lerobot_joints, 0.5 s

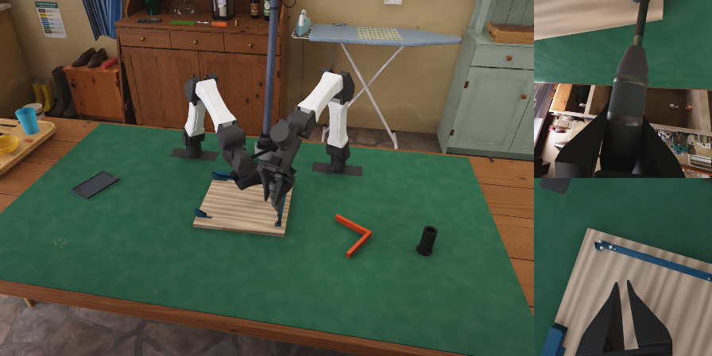R joints 41 27 90 57 61 102, 296 62 81, -26 43 -87, 86 51 0, 12. L joints 24 11 97 24 91 0, 491 108 151, 68 -29 -67, 40 92 1, 35. Camera 1441 267 916, -80 -15 -58, -18 98 0
{"right_j1.pos": 40.6, "right_j2.pos": 27.2, "right_j3.pos": 90.3, "right_j4.pos": 56.9, "right_j5.pos": 60.5, "right_j6.pos": 101.7, "right_grip.pos": 17, "left_j1.pos": 24.2, "left_j2.pos": 10.6, "left_j3.pos": 97.0, "left_j4.pos": 24.4, "left_j5.pos": 90.7, "left_j6.pos": 0.2, "left_grip.pos": 46}

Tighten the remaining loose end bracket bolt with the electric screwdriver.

{"right_j1.pos": 40.6, "right_j2.pos": 27.2, "right_j3.pos": 90.3, "right_j4.pos": 56.9, "right_j5.pos": 60.5, "right_j6.pos": 101.7, "right_grip.pos": 17, "left_j1.pos": 24.2, "left_j2.pos": 2.7, "left_j3.pos": 109.1, "left_j4.pos": 13.5, "left_j5.pos": 90.6, "left_j6.pos": 0.2, "left_grip.pos": 33}
